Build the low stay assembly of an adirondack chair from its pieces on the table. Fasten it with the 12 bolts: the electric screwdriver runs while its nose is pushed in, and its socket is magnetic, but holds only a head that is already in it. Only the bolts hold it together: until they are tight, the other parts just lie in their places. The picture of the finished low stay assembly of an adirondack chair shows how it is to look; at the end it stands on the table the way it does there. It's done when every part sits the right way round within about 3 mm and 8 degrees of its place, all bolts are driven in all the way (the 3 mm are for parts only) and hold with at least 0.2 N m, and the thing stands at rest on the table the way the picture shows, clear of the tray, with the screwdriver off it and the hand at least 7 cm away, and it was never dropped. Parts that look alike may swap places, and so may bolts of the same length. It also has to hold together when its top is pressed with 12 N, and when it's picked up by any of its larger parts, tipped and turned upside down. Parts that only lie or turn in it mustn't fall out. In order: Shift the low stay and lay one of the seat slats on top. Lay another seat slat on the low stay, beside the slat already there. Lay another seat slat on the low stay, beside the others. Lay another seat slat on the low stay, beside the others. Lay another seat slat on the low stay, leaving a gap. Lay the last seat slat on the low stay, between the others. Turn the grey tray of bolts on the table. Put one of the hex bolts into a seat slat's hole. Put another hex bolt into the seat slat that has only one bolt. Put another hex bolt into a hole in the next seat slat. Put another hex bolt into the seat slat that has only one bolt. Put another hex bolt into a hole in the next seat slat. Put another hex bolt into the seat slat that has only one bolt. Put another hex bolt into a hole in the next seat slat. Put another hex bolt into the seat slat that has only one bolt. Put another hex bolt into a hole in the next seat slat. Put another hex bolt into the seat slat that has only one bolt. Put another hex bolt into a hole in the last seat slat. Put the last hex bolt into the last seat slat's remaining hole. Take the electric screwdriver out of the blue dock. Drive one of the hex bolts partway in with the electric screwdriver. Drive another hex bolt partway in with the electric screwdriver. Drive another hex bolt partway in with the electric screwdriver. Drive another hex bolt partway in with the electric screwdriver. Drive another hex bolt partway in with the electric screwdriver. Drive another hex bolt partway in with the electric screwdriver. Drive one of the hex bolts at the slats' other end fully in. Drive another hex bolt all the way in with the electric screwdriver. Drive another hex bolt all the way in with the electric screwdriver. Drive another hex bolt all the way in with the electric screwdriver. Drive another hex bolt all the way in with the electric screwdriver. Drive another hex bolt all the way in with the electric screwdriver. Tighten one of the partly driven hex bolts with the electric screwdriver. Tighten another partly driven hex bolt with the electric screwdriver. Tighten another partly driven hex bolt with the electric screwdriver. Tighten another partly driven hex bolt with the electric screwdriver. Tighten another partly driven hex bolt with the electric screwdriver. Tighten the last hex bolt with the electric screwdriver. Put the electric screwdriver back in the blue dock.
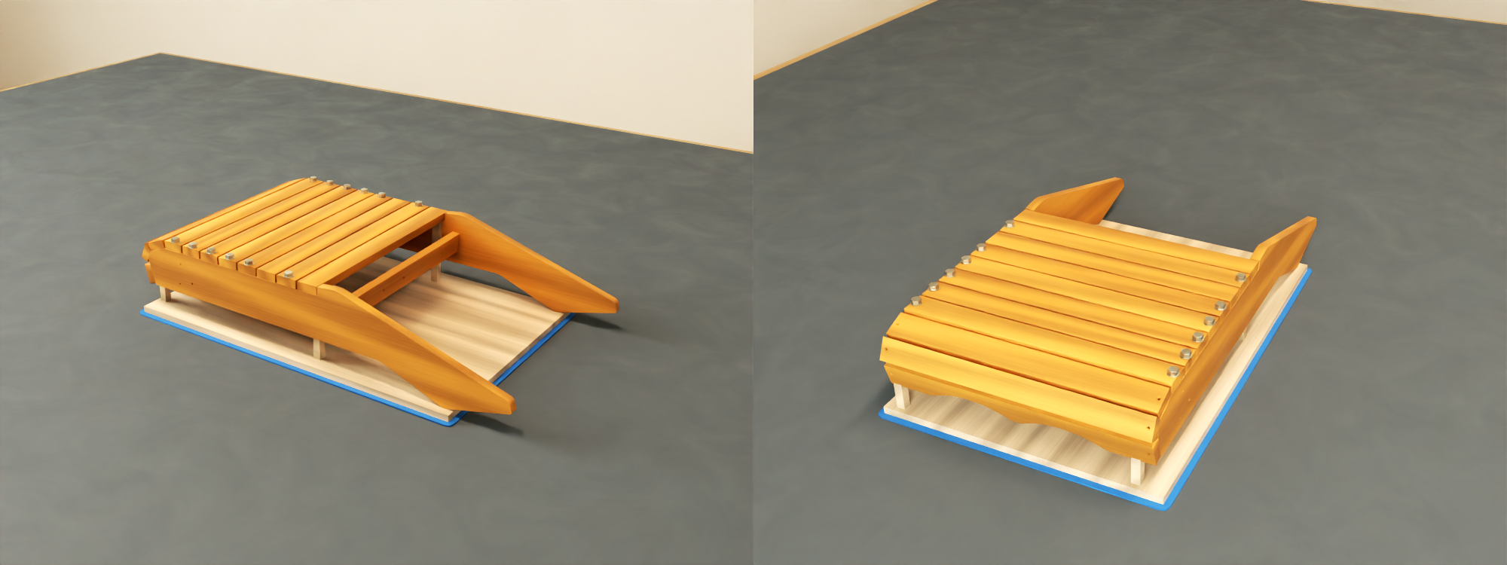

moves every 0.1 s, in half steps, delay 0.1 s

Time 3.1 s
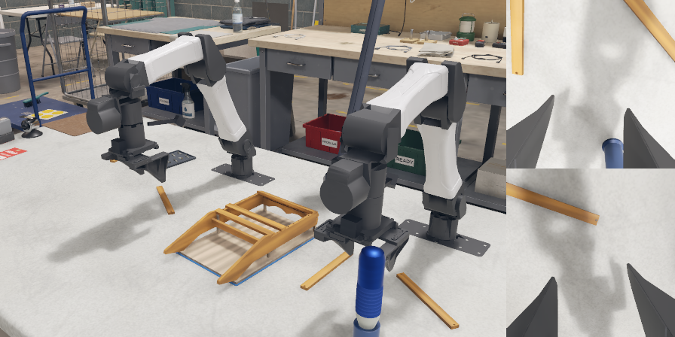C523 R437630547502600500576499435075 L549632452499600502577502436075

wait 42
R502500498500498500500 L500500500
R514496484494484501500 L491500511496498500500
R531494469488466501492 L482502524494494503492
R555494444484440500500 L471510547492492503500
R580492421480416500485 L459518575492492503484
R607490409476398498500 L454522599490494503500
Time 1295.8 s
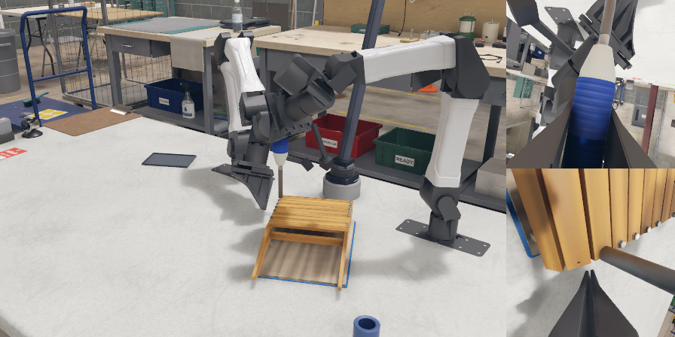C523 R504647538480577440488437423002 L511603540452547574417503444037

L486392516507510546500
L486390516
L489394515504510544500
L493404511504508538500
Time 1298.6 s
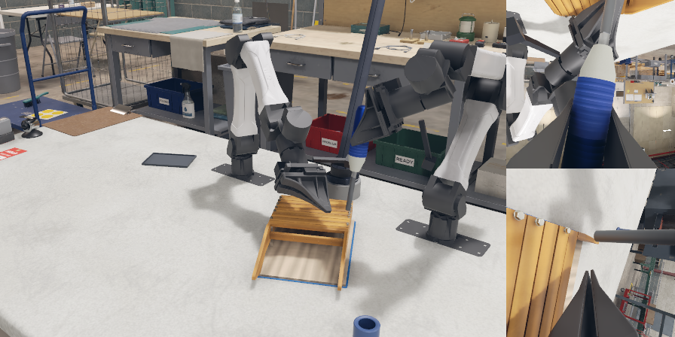C523 R538630501519549415526414456002 L549594506417543535456487411037

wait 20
L491476509
L486472501498508516500
L479466490495506515500
L474466483
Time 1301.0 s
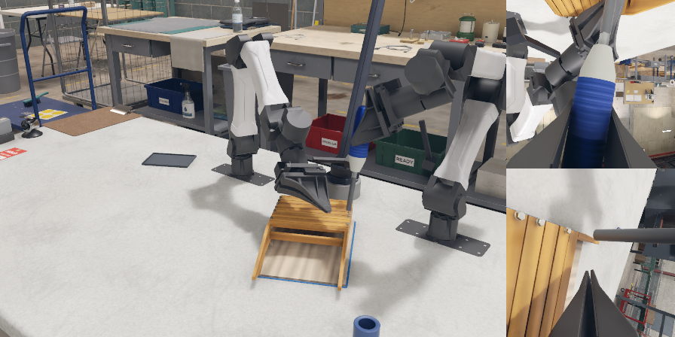C523 R538630501519549415526414456002 L549595506417543535456487411037

L470468479497506512500
L472466479495506513500
L472462481493506515500
L474464483493506515500
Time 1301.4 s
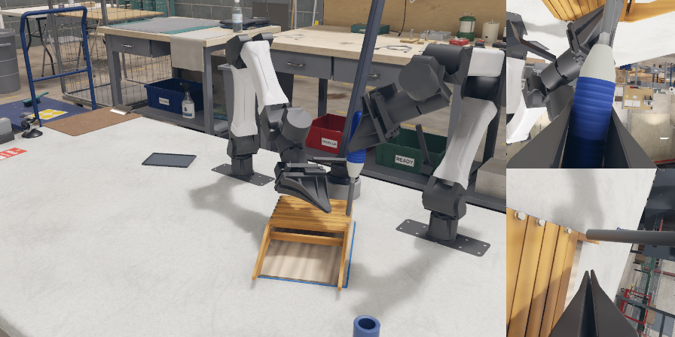C523 R538630501519549415526414456002 L547597504419545537455492411037

L476466482495506515500
L479478492501506510500
L483492508507506505500
L486498520511508505500
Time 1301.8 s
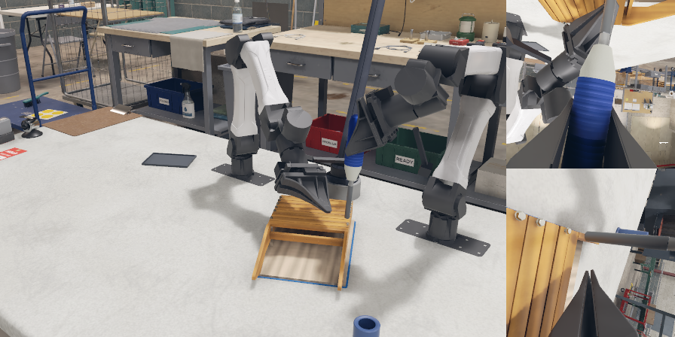C523 R538630501519549415526414456002 L545598502420546538455495411037

L488498521511508505500
L488498517
L487496511507506507500
hold
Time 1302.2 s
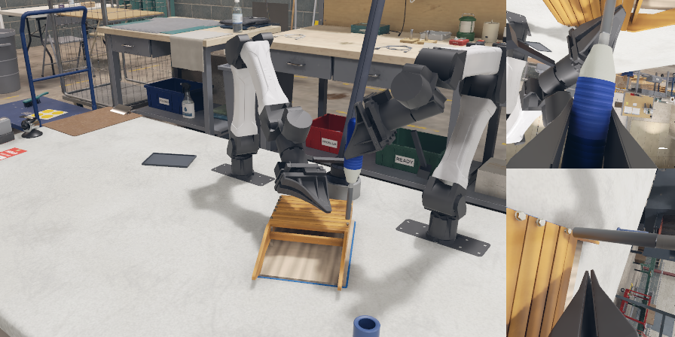C523 R538630501519549415526414456002 L546600504422547541454500411037

L485486508503506510500
hold
hold
L486484505
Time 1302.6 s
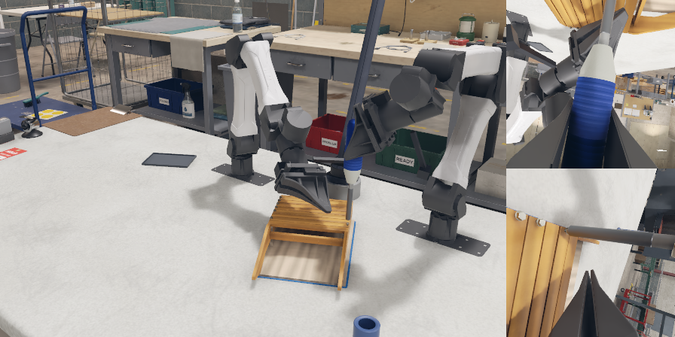C523 R538630501519549415526414456002 L545601504422547542454502411037

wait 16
L488472505497506514500
L491458507492506521500
L493452509
L493452509490506523500
L491442509487508525500
L487432509483510528500
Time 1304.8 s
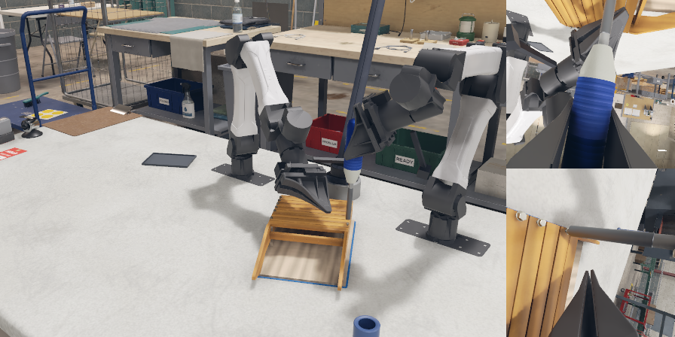C523 R538630501519549415526414456002 L546600505422547541454501411037

L484446502488510523500
L485470491496506517500
L487486489499504510500
L487496491503504508500
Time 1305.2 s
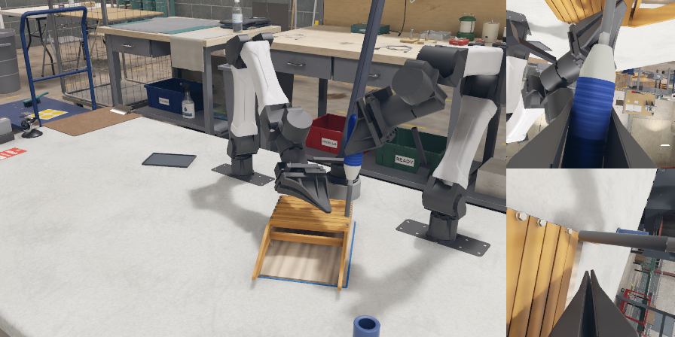C523 R538630501519549415526414456002 L546598504421546540454497412037

L487494493
L490490497501504510500
hold
hold
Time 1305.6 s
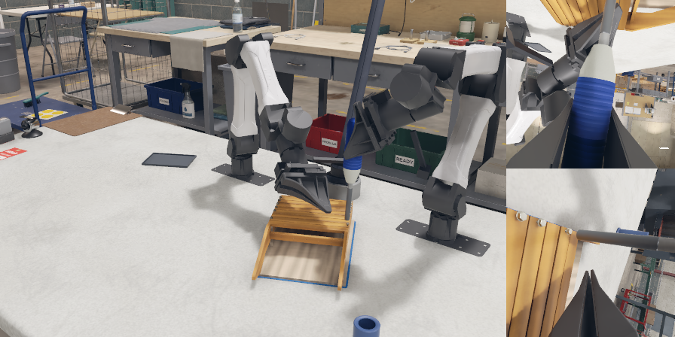C523 R538630501519550415526414456002 L545600503421547540454499411037

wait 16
L490484503
L489474507499506514500
L487466509500508516500
L487464511
hold
L487464509499506514500
R509520507 L487464509
hold
hold
L485468508501506512500
L482472504503506512500
L482478502505506508500
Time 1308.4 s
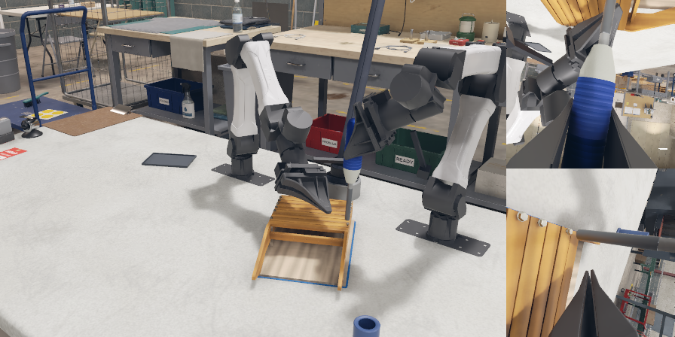C523 R538630501519550415526414456002 L545600503422547541454500411037

L480482500507504507500
L482484500507504505500
L484482500
L484480502503504508500
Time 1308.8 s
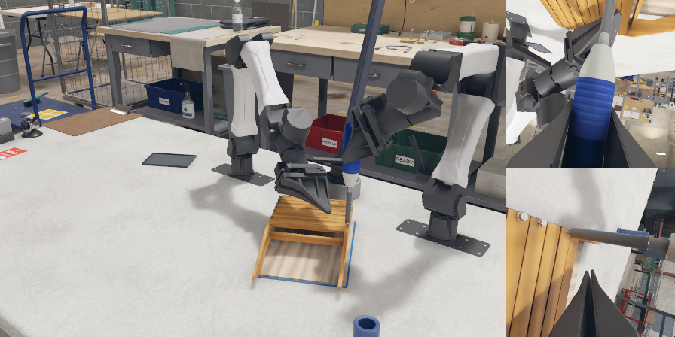C523 R538630501519550415526414456002 L544602503423548542454504411037

hold
L486474503
hold
hold
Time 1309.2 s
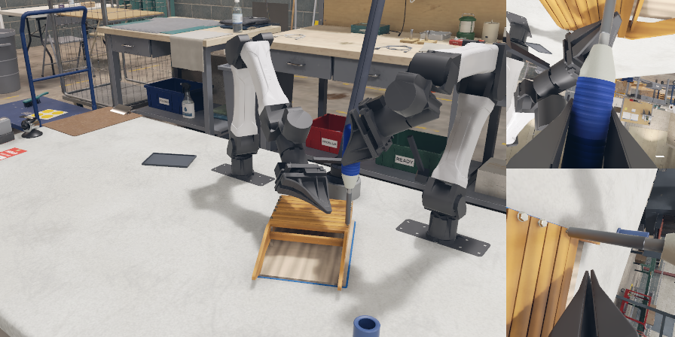C523 R538630501519550415526414456002 L544603502424549543454506411037

hold
hold
hold
hold
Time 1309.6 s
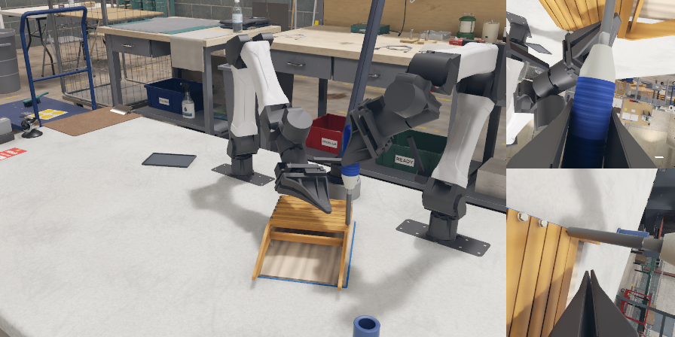C523 R538630502519550415526414456002 L544603502424549543454506411037

hold
hold
hold
hold
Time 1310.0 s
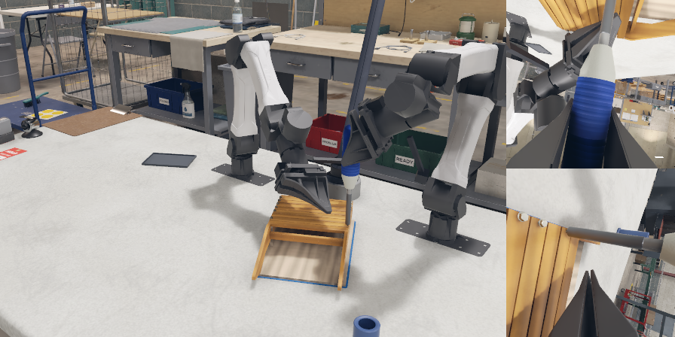C523 R538630502519550415526414456002 L544603502424549543454506411037

hold
hold
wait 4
L490476503499504510500
L494482501499502506500
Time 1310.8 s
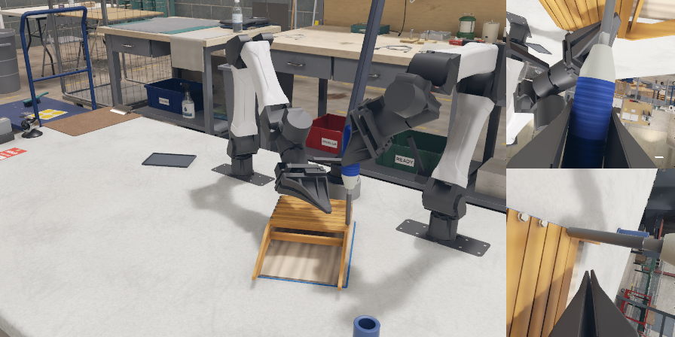C523 R538630502519550415526414456002 L544603502424549543454506411037

L498492498498500502500
L504502496498500498500
L503510494499498494500
L505518493501498490500
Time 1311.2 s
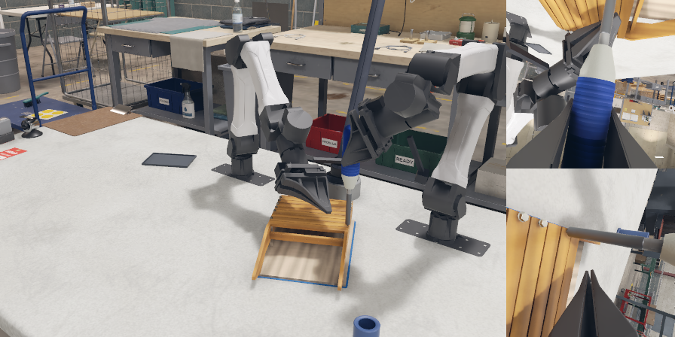C523 R538630502519550415526414456002 L544603502424549542454506411037

L505524491503498488500
L507528491503498486500
L507530491502498484500
L509530493502498484500
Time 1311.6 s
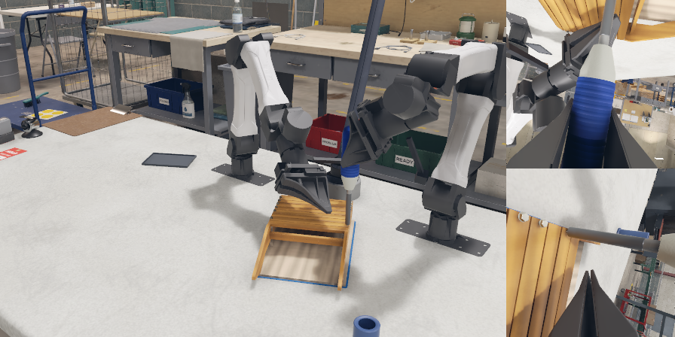C523 R538630502519550415526414456002 L544604501424549543454507411037

L509530493
hold
L511528493
L511528493
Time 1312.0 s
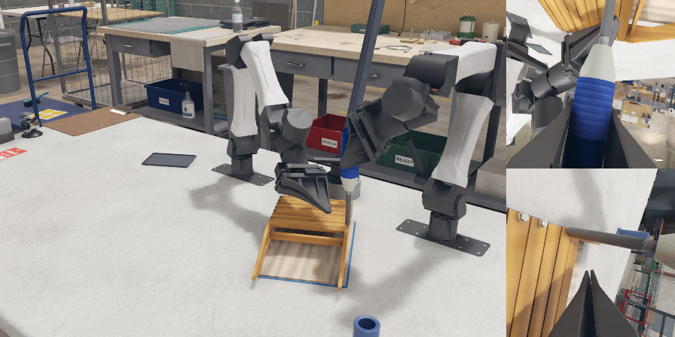C523 R538630502519550415526414456002 L543604501425550543454508411037

hold
L509528493
hold
L509528493
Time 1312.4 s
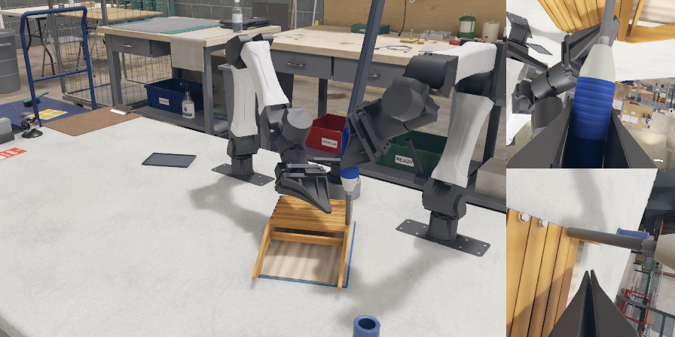C523 R538630502519550415526414456002 L543604501425550543454508411037

hold
L509528493500496484500
hold
L509530491
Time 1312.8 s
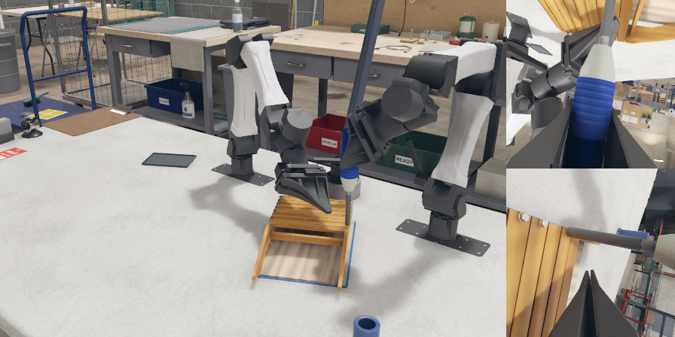C523 R538630502519550415526414456002 L543604501425550543454508411037

hold
hold
hold
L509530493
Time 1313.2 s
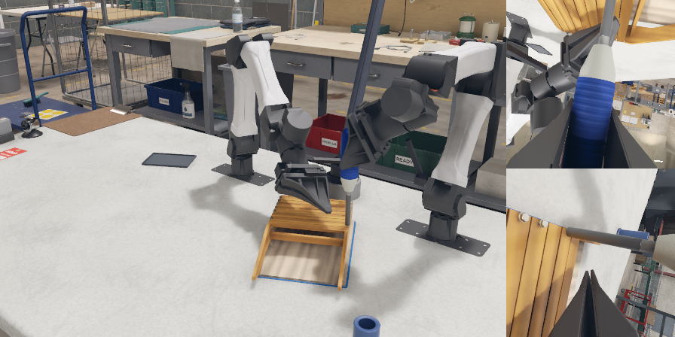C523 R538630502519550415526414456002 L543604501425550544454509411037

hold
hold
hold
L509530491
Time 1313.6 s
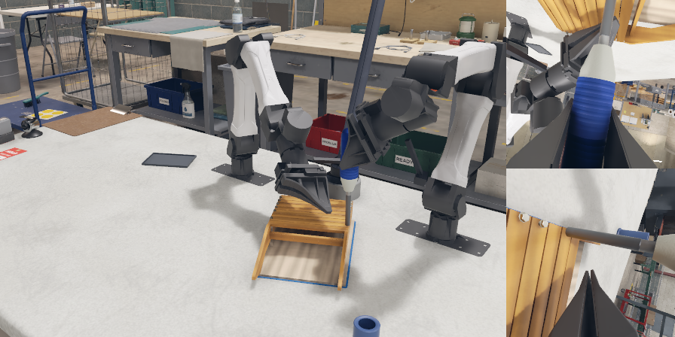C523 R538631502519550415526414456002 L543604501425550543454509411037

hold
hold
L509530491
L509530491501498486500
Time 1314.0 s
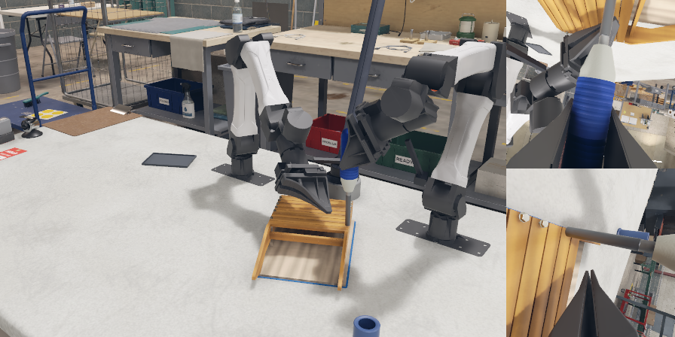C523 R538631502520550415526414456002 L543604501425550543455509411037

hold
hold
L509530491
hold
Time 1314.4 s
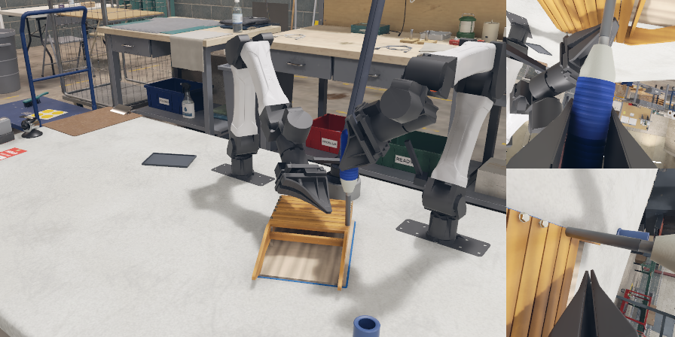C523 R538631502520550415526414456002 L543605501425550544455510411037

hold
hold
L511528493499498486500
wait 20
L507516493497500492500
L502494498494500503500
L496474502493502513500
L491452507492506523500
L487440509491508529500
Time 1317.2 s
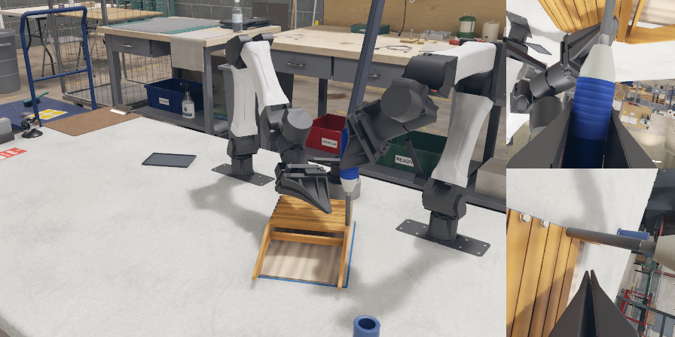C523 R538631502520550416526414456002 L543604501425549543455508411037

L483432510491510533500
L483428512492510535500
L483424512490510537500
L487426513488510535500
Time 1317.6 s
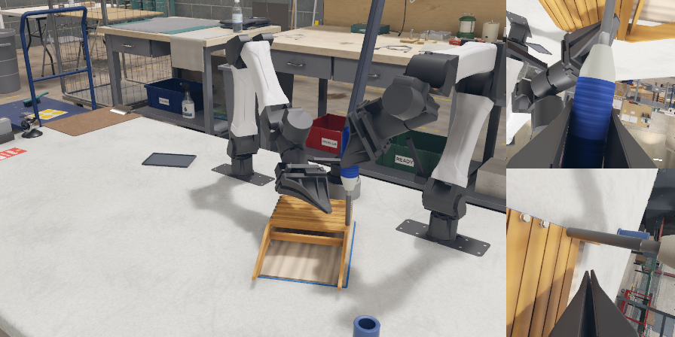C523 R538631502520550416526414456002 L543603501424549543455507411037

L491434513487508531500
L495440511485506528500
L501442512483504526500
L503444512483504526500
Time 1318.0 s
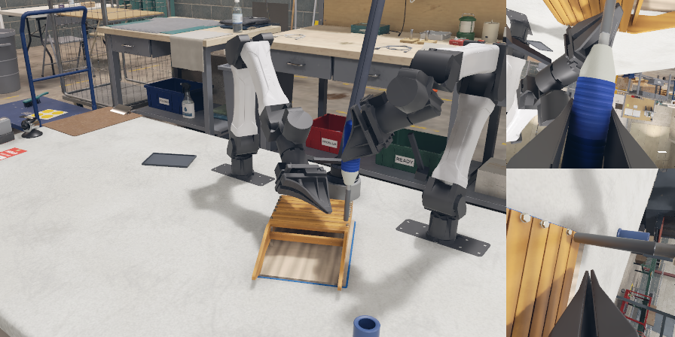C523 R538631502520550416526414455002 L544600503422546542454501411037

hold
R507508507500498500500 L497456514488506521500
R505492510498502498500 L492464525494512521500
R504484516496502496500 L491466531496516522500
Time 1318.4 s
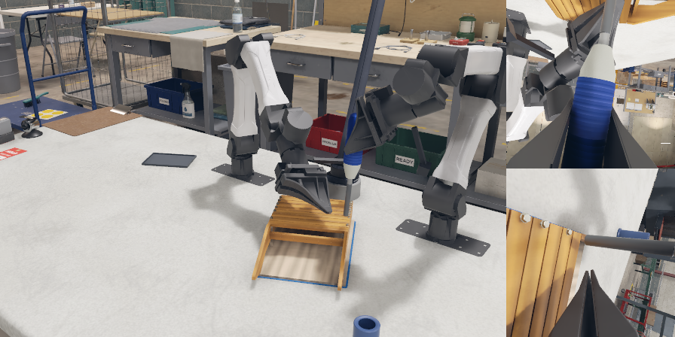C523 R538631502519550416526414455002 L545597504420545540454496412037

R506482521 L494466535496518522500
R505482528496504496500 L494468537496518522500
R505480532496504496500 L494470537498518522500
R505484534498504496500 L494472539498520522500
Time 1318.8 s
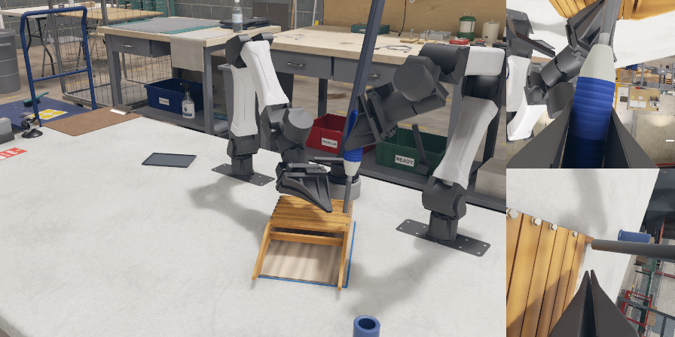C523 R539630504520550416526414456002 L546596506420544542451494413037

R504492536500504498500 L494472539498520522500
R504498536 L494470537
R501500534502502500500 L494472537498518522500
R501502530 L497484530503514512500
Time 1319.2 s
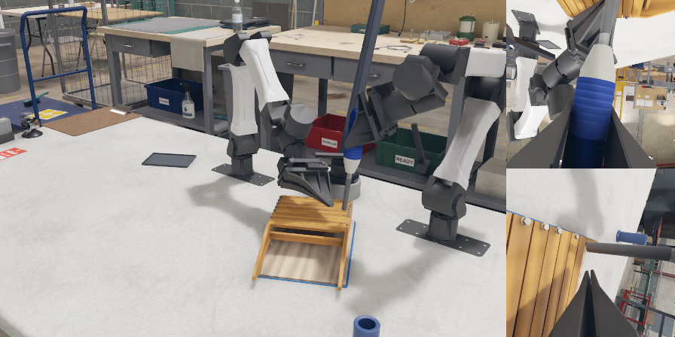C523 R540629508520549415525414456002 L547596510421543545448493415037

R500500524 L500504520508508499500
R500500520 L499514512511504491500
L501520512513502489500
R499502514 L499518510511502491500
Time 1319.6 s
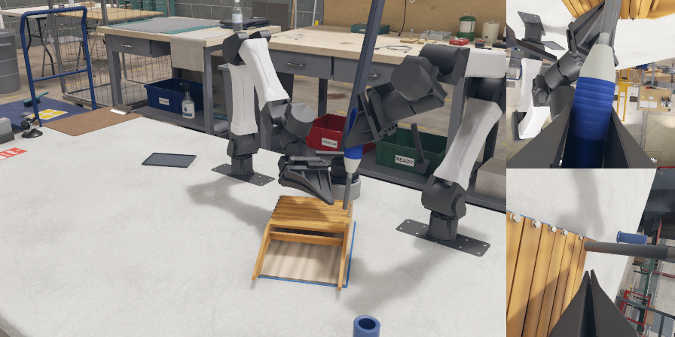C523 R540629510520549415526414456002 L547597511423544547446495416037

hold
hold
hold
hold
hold
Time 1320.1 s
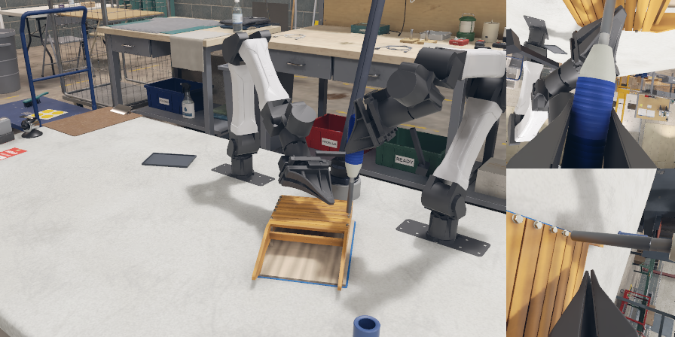C523 R540629510520549415525414456002 L548600512425546548446500416037

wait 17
L494490505
L488482503501504508500
L484476500501506512500
L482480498503504510500
L481482496503504508500
L483484496503504508500
